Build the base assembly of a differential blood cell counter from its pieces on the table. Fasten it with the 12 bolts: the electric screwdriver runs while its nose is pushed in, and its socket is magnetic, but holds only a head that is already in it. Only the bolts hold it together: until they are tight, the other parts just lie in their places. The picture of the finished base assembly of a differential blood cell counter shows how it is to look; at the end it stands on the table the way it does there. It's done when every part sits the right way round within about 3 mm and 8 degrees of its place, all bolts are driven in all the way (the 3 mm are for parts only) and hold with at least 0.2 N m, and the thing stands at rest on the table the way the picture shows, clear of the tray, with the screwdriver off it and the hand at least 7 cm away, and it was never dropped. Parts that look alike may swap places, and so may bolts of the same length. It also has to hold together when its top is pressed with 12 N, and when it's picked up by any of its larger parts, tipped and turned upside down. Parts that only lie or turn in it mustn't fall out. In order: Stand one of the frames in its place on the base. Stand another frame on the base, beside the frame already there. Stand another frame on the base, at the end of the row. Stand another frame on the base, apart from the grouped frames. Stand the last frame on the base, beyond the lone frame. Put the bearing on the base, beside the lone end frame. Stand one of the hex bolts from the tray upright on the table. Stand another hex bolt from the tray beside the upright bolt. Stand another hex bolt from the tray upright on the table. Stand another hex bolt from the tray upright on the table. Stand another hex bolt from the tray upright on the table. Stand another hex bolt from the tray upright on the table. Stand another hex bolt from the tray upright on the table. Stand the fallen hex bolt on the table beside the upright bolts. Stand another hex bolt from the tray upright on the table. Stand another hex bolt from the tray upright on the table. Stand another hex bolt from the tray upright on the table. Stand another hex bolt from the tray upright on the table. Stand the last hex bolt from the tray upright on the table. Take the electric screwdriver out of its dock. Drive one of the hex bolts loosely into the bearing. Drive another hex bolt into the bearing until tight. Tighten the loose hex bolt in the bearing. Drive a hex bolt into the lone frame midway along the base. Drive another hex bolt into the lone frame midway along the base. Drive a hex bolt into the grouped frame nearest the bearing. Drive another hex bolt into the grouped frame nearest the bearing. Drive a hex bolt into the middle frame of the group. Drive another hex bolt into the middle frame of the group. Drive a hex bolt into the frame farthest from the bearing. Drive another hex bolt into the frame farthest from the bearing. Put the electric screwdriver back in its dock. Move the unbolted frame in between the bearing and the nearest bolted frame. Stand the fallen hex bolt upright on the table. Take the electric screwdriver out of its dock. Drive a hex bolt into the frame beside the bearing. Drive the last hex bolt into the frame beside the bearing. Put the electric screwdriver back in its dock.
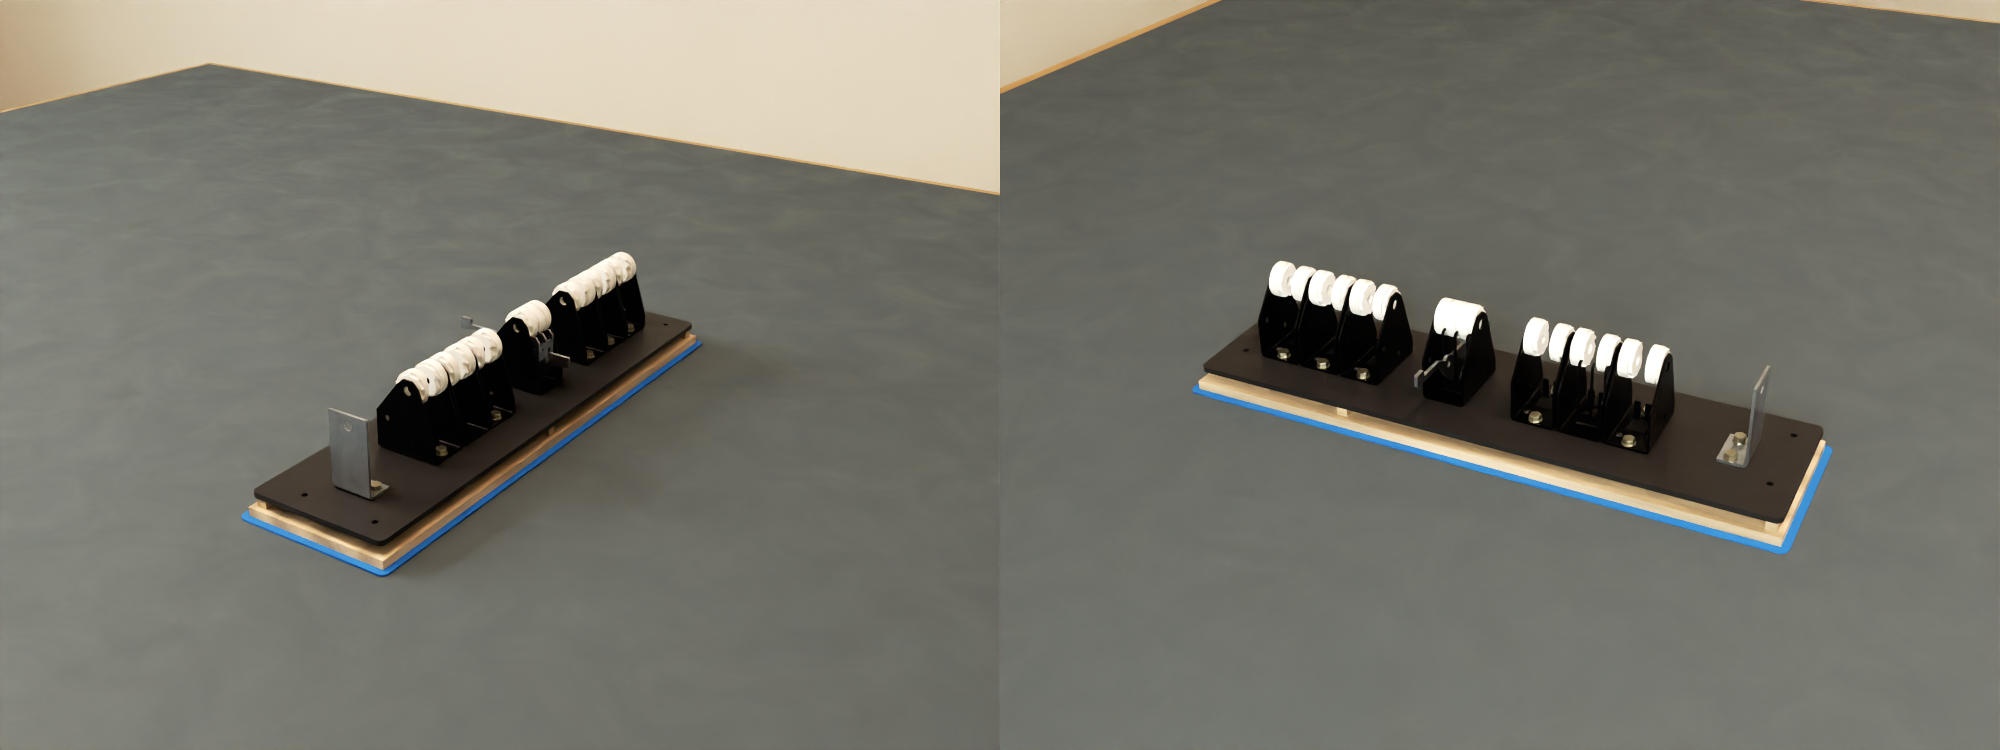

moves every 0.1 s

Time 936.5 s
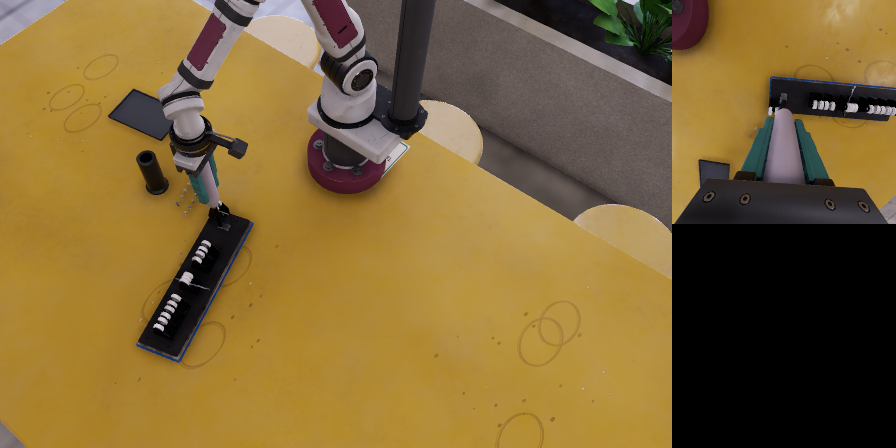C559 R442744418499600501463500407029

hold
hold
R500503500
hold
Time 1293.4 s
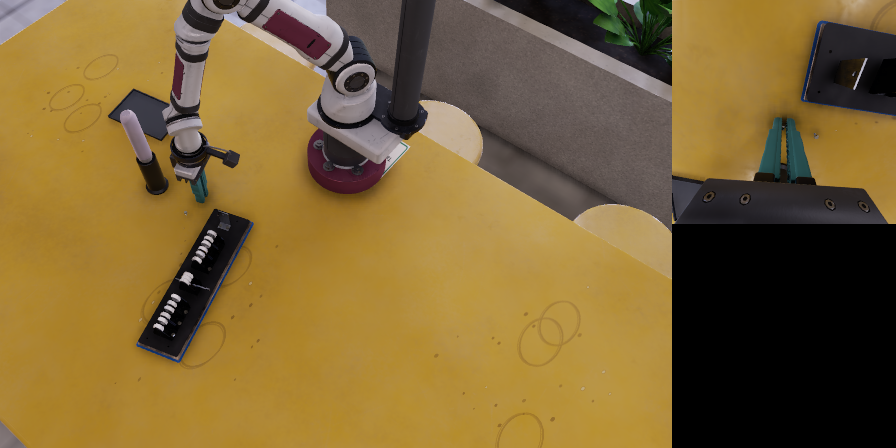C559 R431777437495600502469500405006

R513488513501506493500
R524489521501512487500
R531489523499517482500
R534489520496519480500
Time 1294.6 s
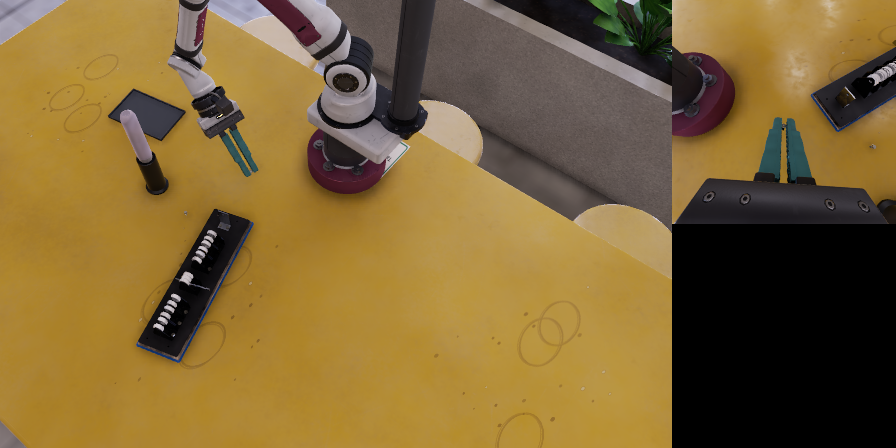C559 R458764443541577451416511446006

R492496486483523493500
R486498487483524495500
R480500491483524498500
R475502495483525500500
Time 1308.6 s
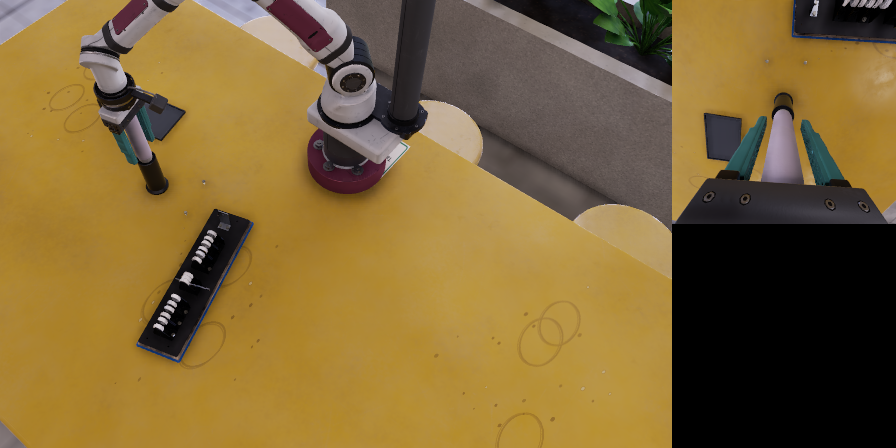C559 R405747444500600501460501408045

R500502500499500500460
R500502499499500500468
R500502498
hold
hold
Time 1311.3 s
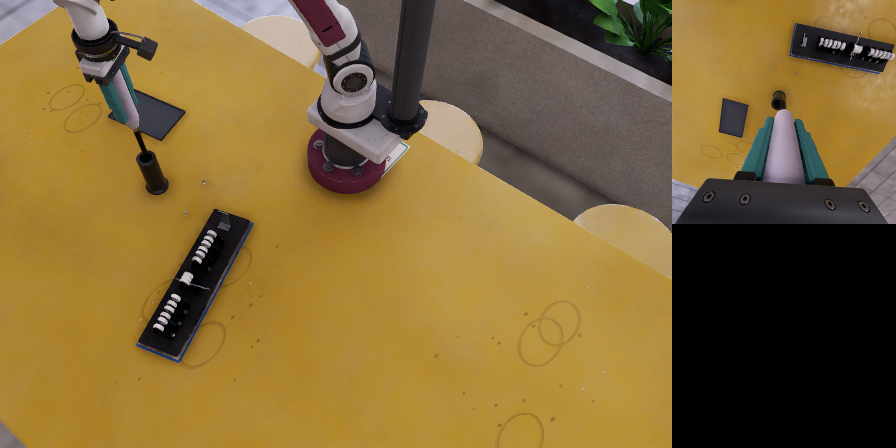C559 R410713438499600501475500403029

R518523470500482499500
R516536473500485500500
R514542480499488500500
R514544486499490500500
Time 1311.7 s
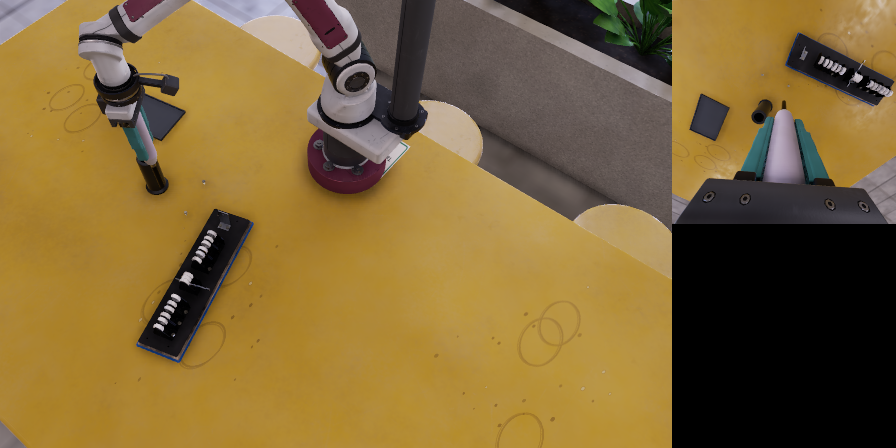C559 R416729428500600501495501400029

R512541491499492500500
R509536494499494500500
R506526497
R503515499500499500500
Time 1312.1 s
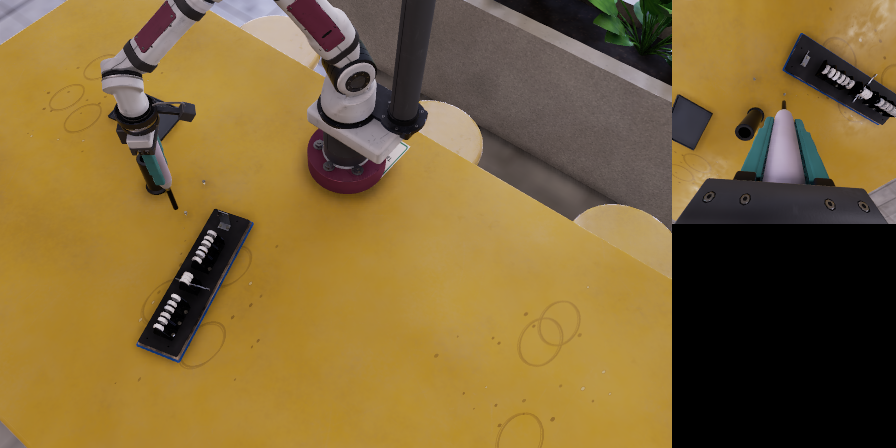C559 R419742426500600500502500400029

hold
R500501500
hold
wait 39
R504501500
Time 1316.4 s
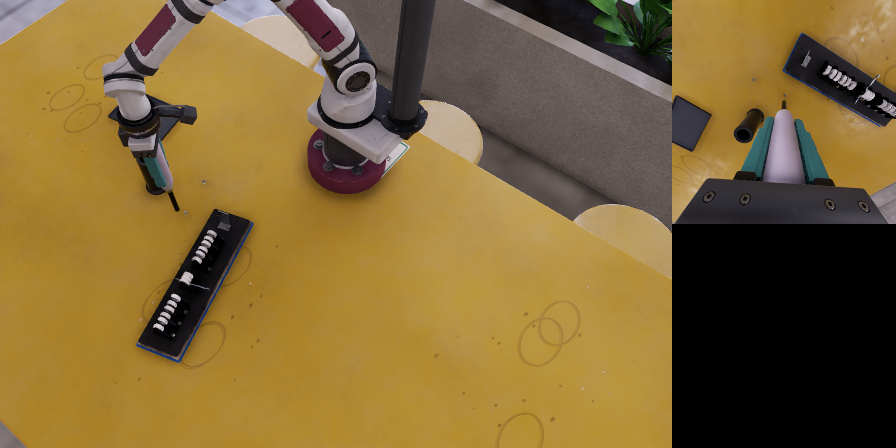C559 R419743426500600500503500400029

R509504500
R510505499
R506503499
hold
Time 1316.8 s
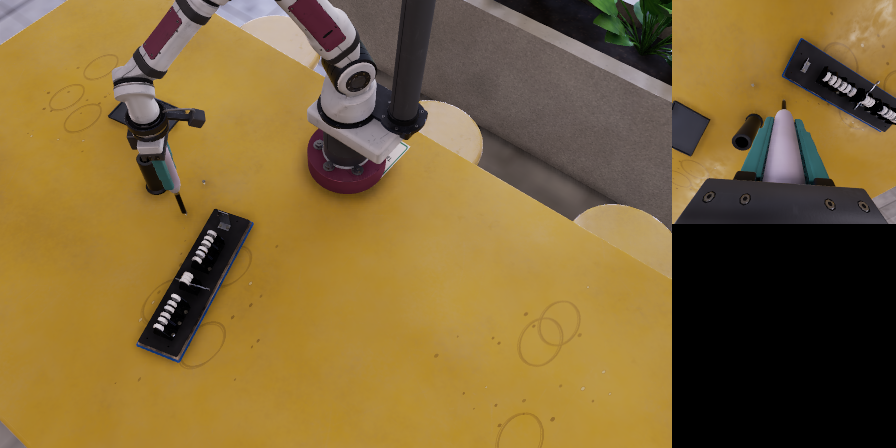C559 R422745426500600500503500400029

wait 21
R500500500
R500502500
hold
hold
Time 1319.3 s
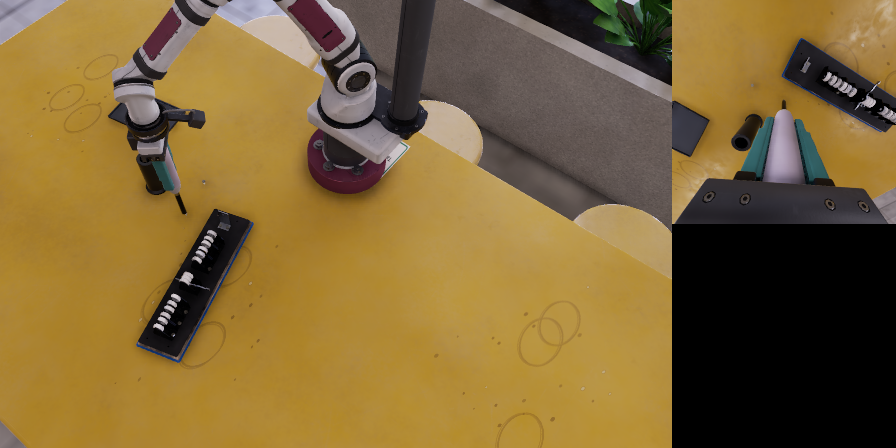C559 R422745426500600500503500400029

hold
hold
hold
hold
hold
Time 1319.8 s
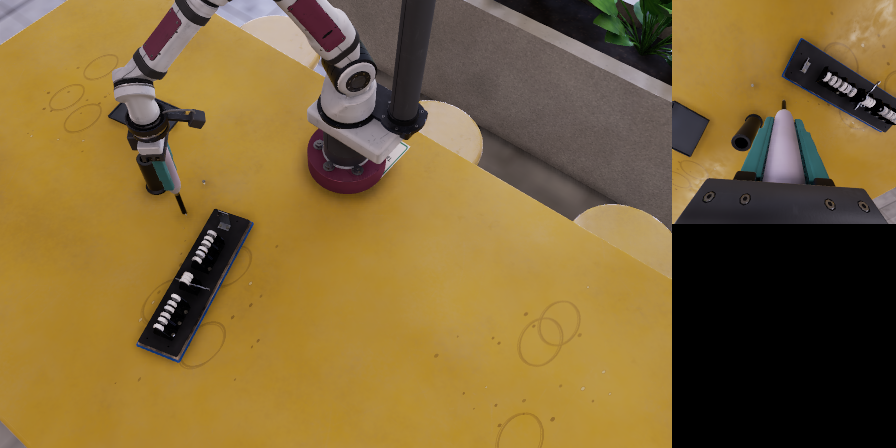C559 R422745426500600500503500400029

hold
hold
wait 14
R500499500
R500497500
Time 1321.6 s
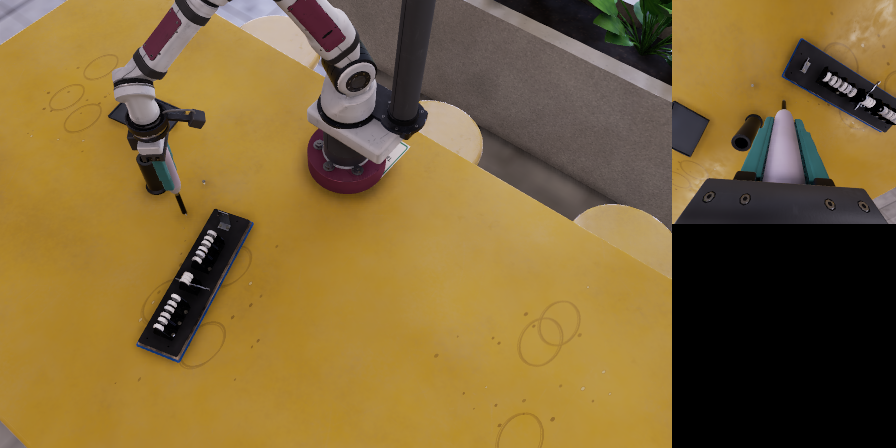C559 R422745426500600500503500400029

R500496500
hold
hold
hold
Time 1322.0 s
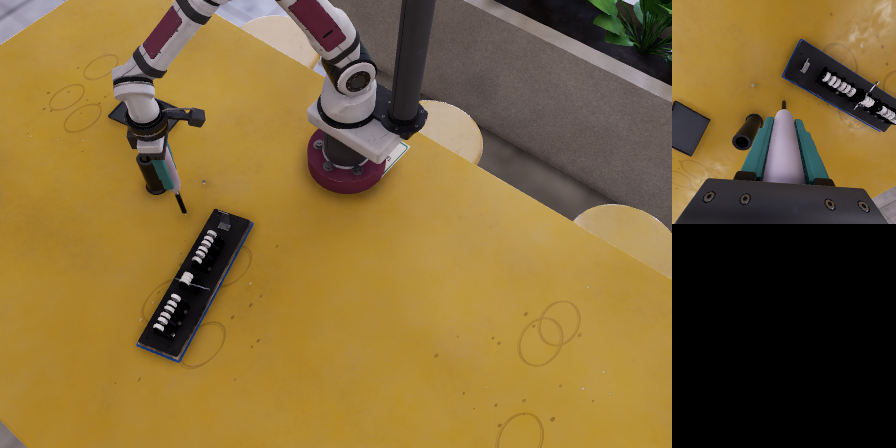C559 R422745426500600500503500400029

hold
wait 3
R499499500
R494496499
R490493499500500501500
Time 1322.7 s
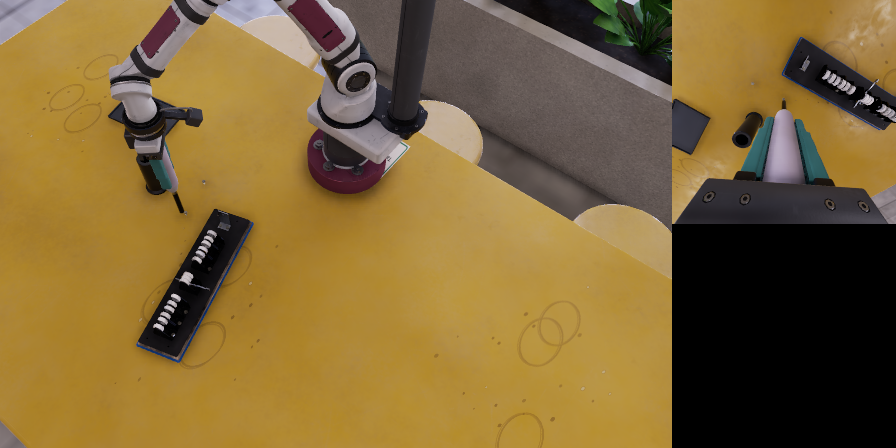C559 R421744426500600500503500400029

R493494499
R497497500
hold
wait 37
R501500500
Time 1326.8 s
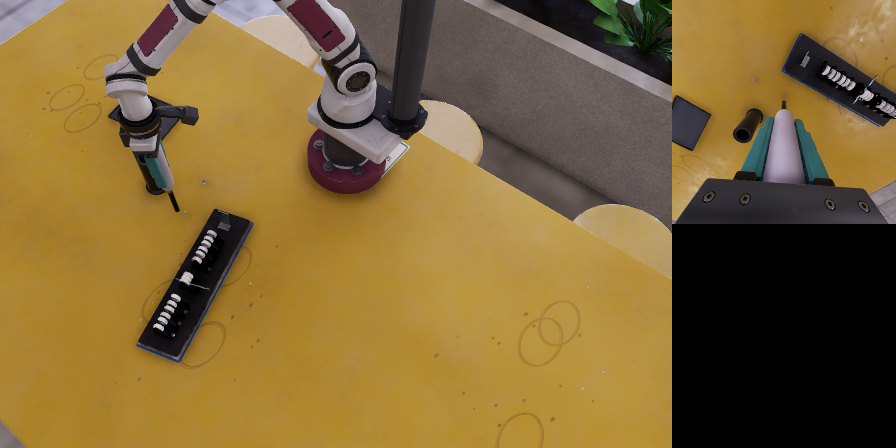C559 R420743426499600500503500400029

R505502501
R509505501
R510505501
R507503501
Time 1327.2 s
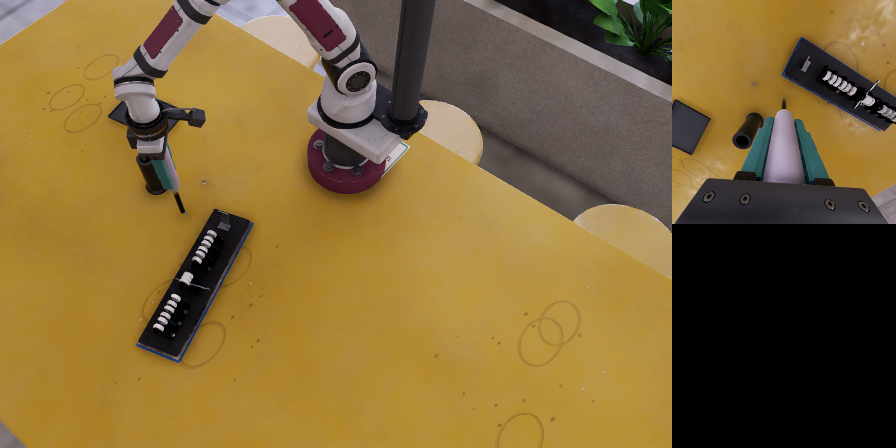C559 R422745426499600500503500400029

hold
R500499500
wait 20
R500500500
R500501500
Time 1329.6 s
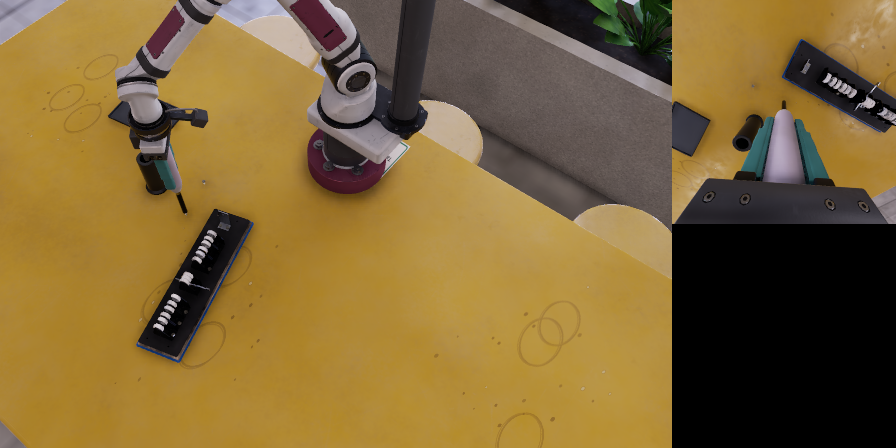C559 R423745426499600500503500400029

R500501500
hold
hold
hold
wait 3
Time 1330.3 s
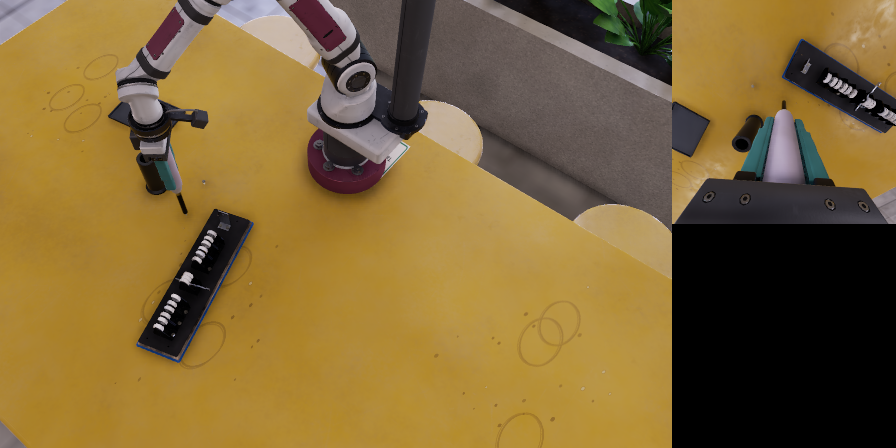C559 R423746426499600500503500400029

hold
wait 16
R500499500500495500500
R500500500500484500500
R500500500500472500500
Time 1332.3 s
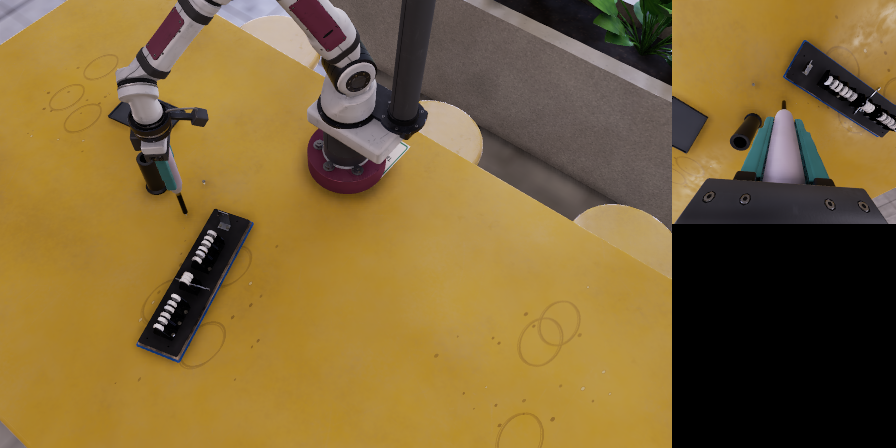C559 R423746426499600500512500401029

R500499500500465500500
R500499500500463500500
R500499500500467500500
R500499500500476500500
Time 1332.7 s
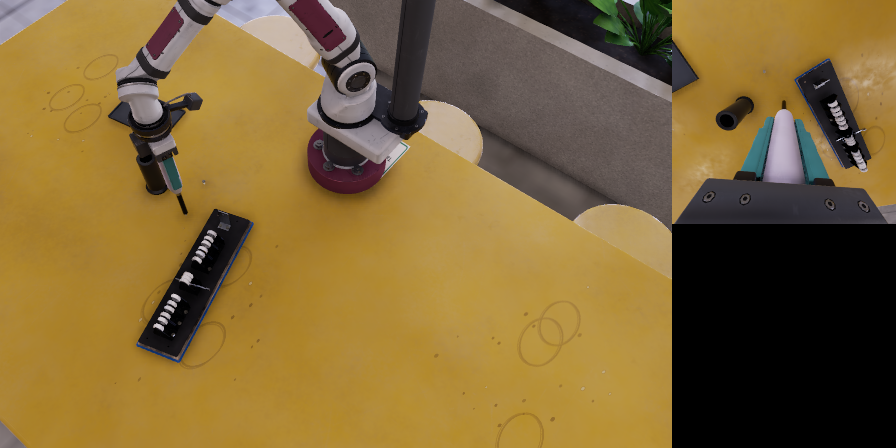C559 R423746426499600499558500418029

R500499500500488500500
R500499500500496500500
hold
hold
hold
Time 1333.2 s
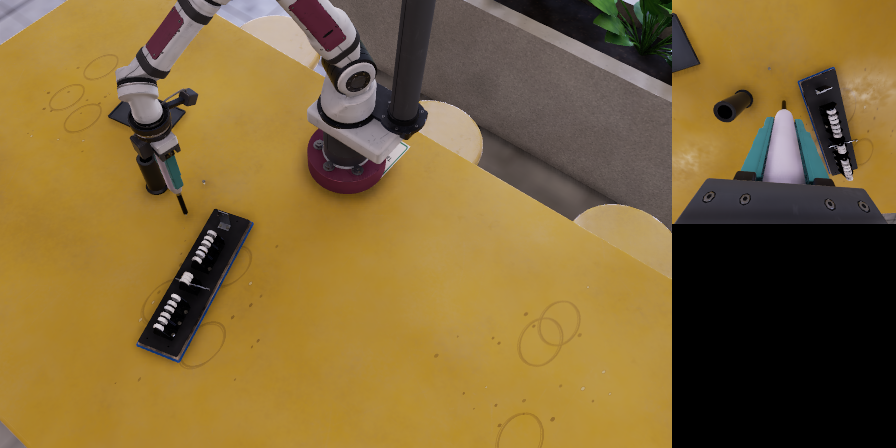C559 R423746426500600499566499425029

hold
hold
hold
hold
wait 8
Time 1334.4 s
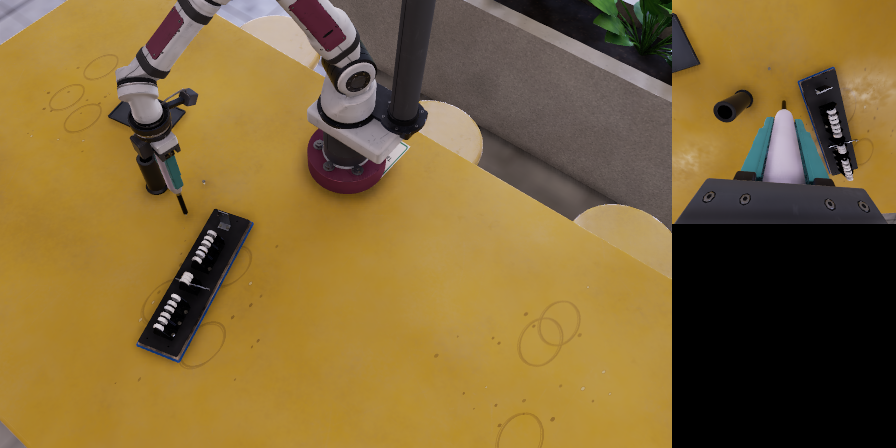C559 R423746426500600499566499425029

hold
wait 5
R500500500
R500501500
R500501500
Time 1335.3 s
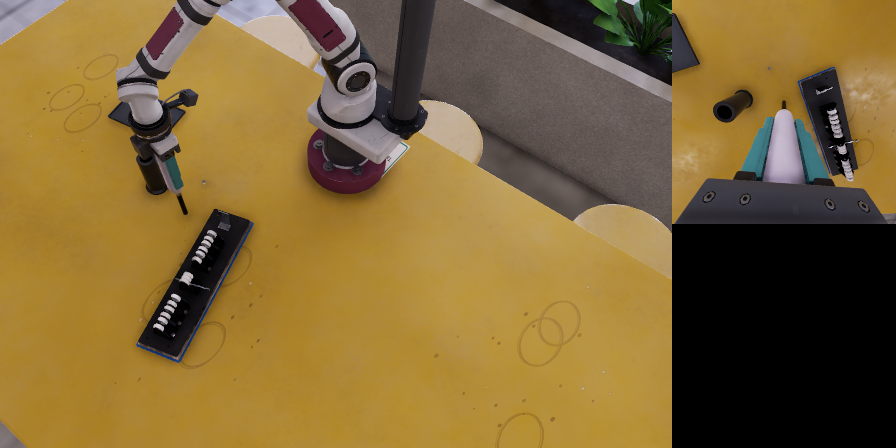C559 R423746426500600499566499425029

hold
hold
hold
hold
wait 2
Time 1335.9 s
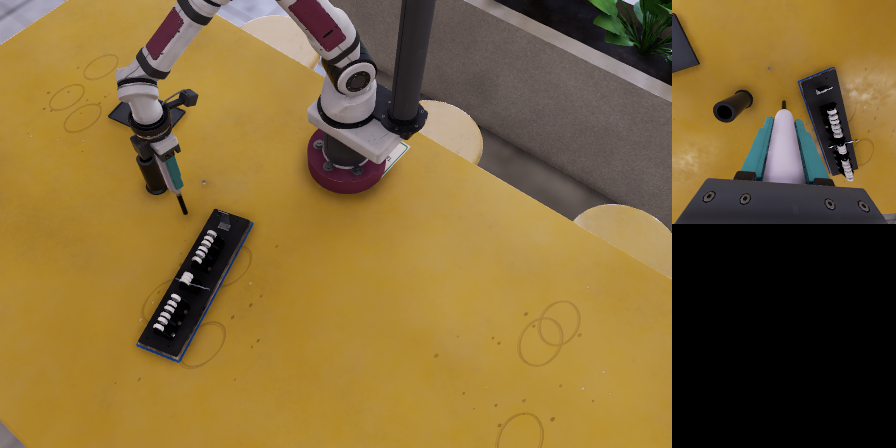C559 R423746426500600499566499425029

hold
hold
hold
hold
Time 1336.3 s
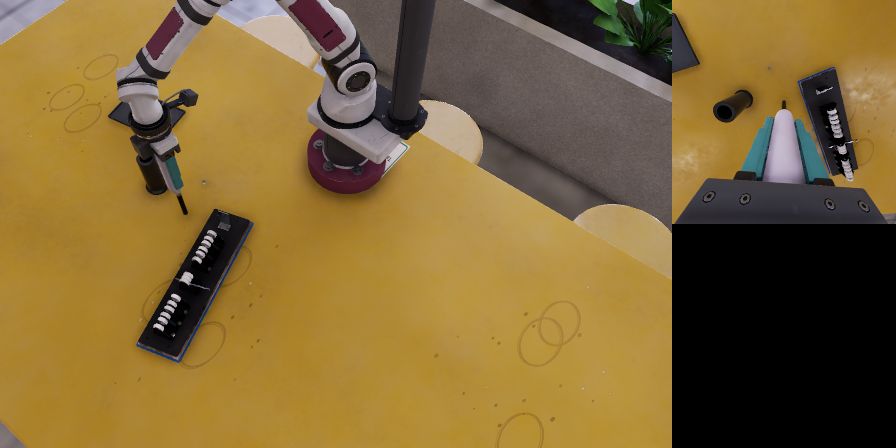C559 R423746426500600499566499425029

hold
hold
hold
hold
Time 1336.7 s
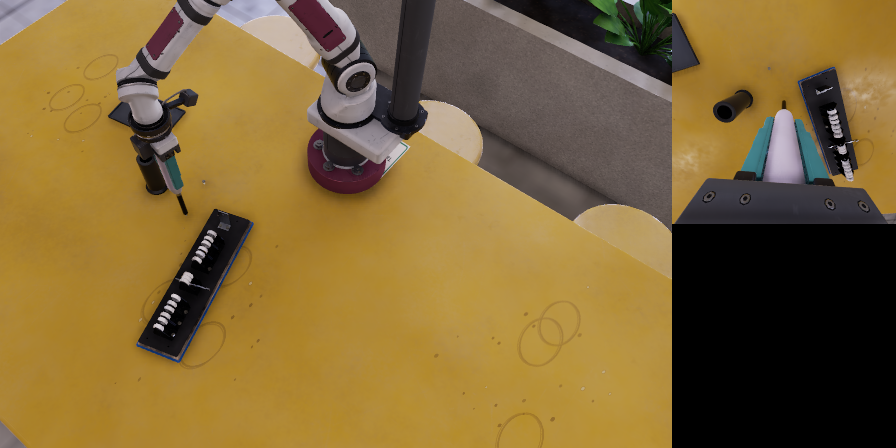C559 R423746426500600499566499425029

hold
hold
hold
hold
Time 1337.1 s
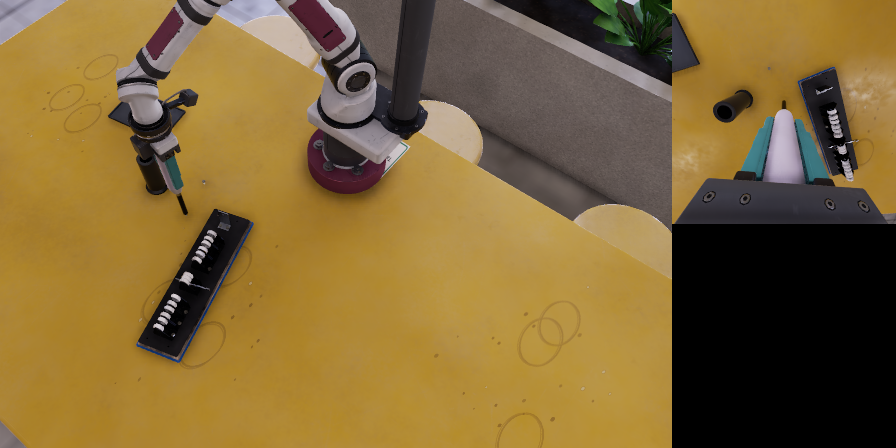C559 R423746426500600499566499425029

hold
hold
hold
hold
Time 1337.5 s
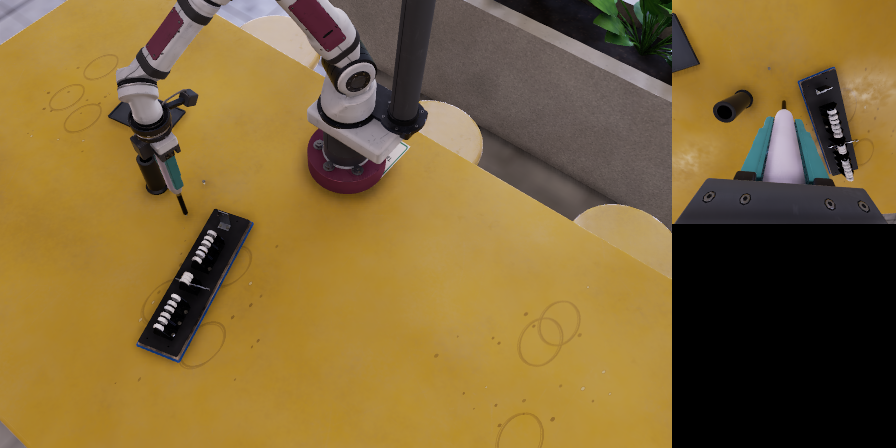C559 R423746426500600499566499425029

hold
hold
hold
R500499500
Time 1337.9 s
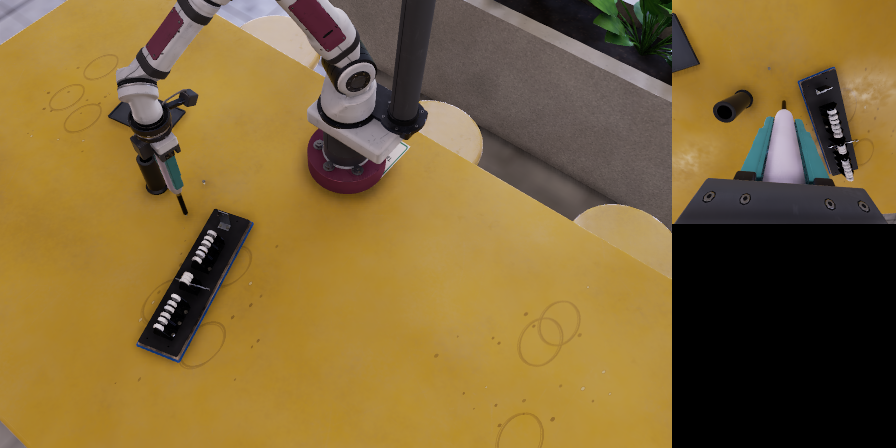C559 R423746426500600499566499425029

R500496500
R500489498500501500500
R501481495500504500500
R505475489500510500500
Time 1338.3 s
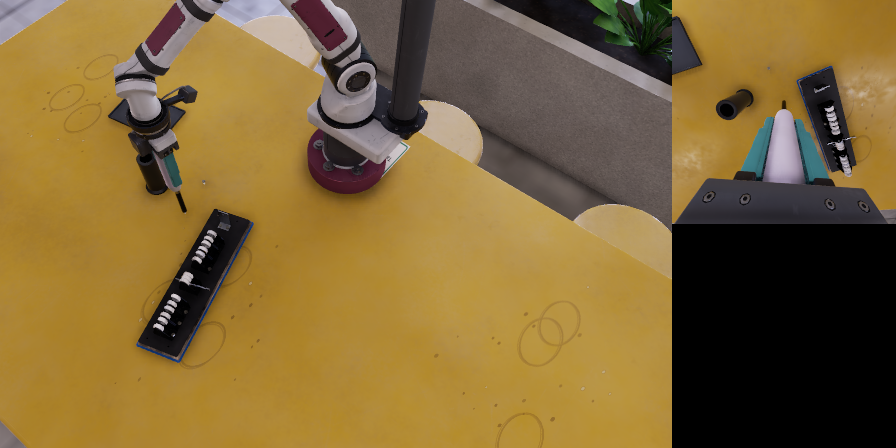C559 R423742425499600499564500424029

R510473483500518499500
R513475478500524499500
R516479474499527499500
R517485474499527499500
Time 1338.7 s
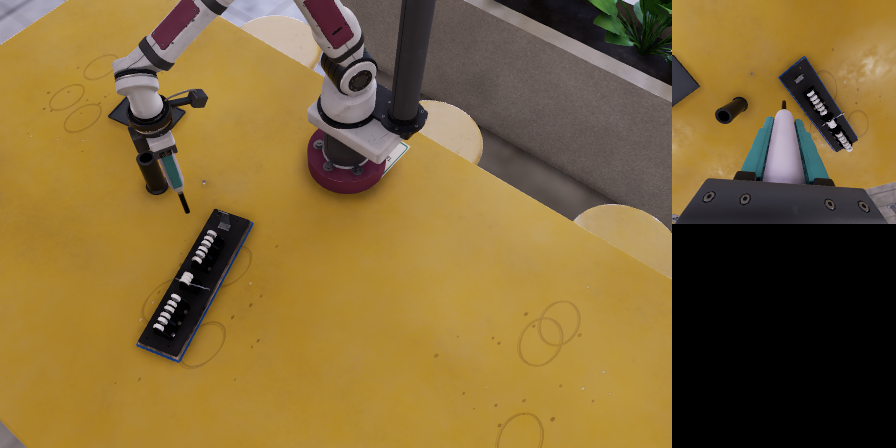C559 R428732417499600500538500408029

R517490475499528499500
R515498479500526499500
R513504483500522499500
R509512489499515499500
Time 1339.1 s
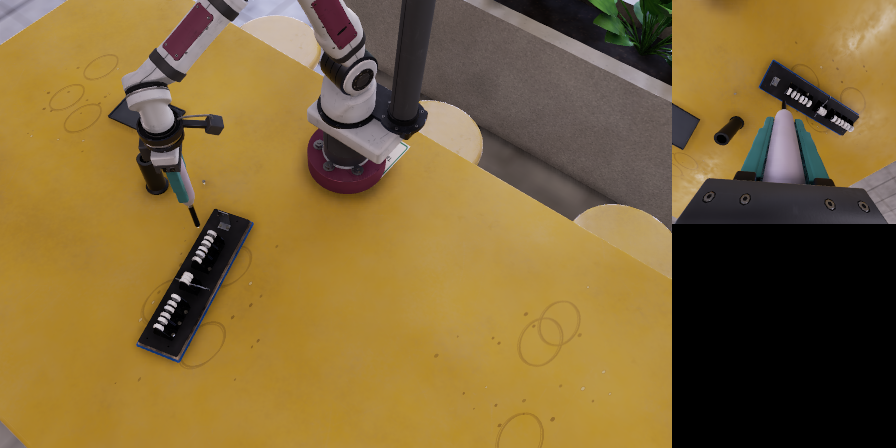C559 R434731409500600500504500400029

R506520495
R503522499499502500500
R501519500500501500500
R500513500
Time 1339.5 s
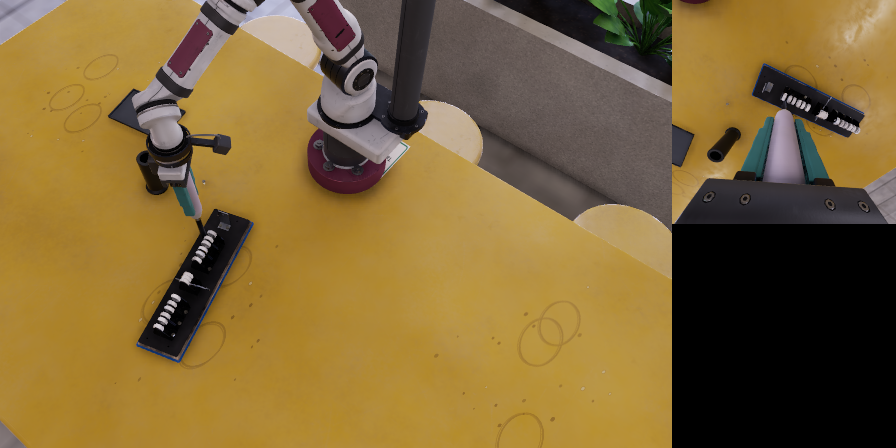C559 R436739407500600499497499400029

R500507500
hold
hold
hold
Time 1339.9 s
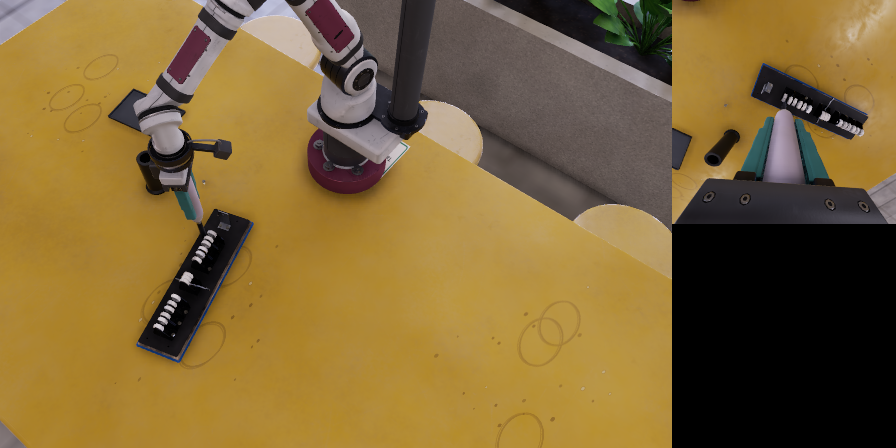C559 R436741407500600500497500400029

hold
hold
hold
hold
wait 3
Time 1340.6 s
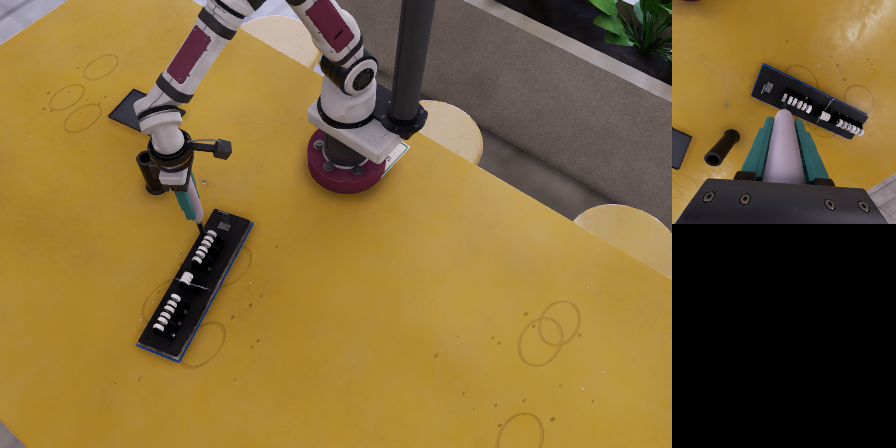C559 R436741407500600500497500400029

hold
hold
hold
hold
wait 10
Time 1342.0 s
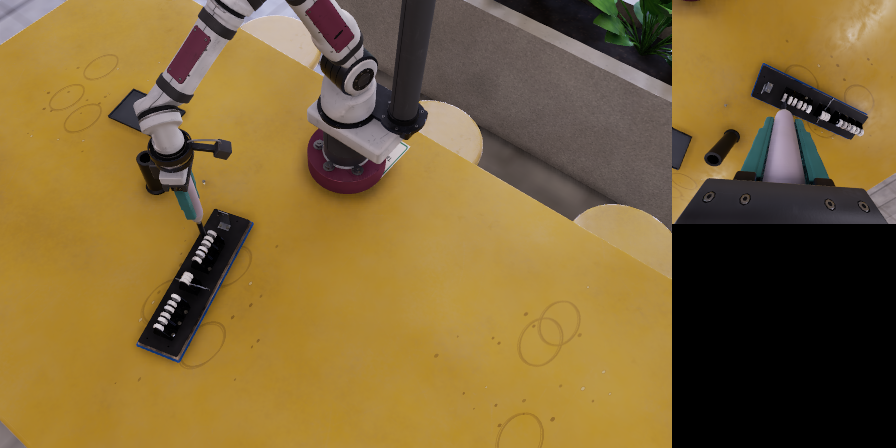C559 R436741407500600500497500400029

hold
hold
hold
hold
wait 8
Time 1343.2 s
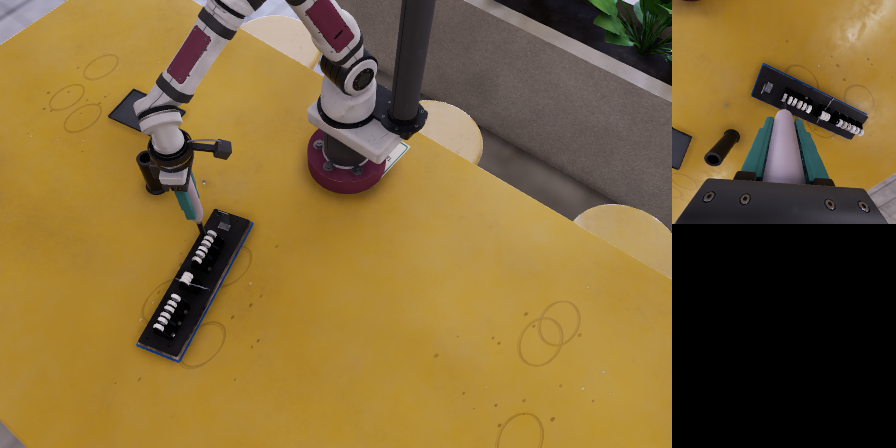C559 R436741407500600500497500400029

hold
hold
hold
hold
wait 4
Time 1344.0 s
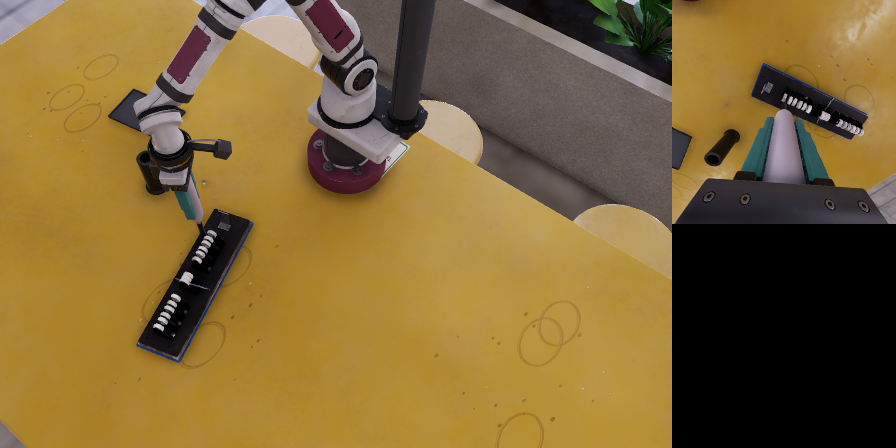C559 R436741407500600500497500400029

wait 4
R502500499
R503501499
hold
hold
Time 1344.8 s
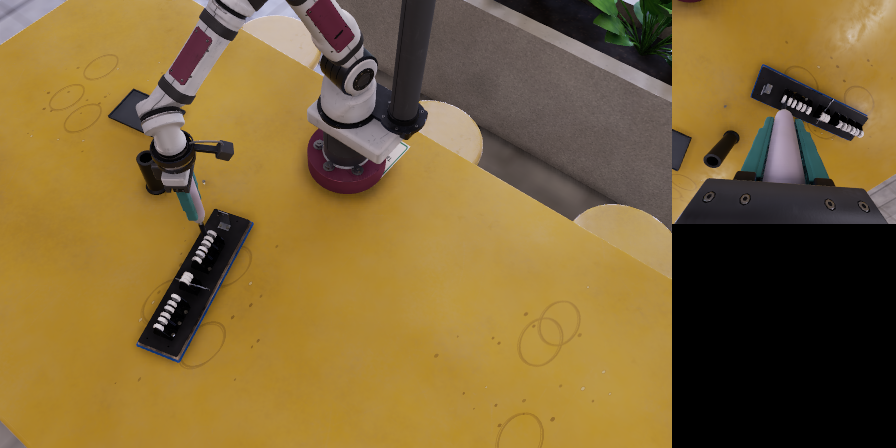C559 R437742407500600500497500400029

R500499499
hold
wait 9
R500501500
R501503500
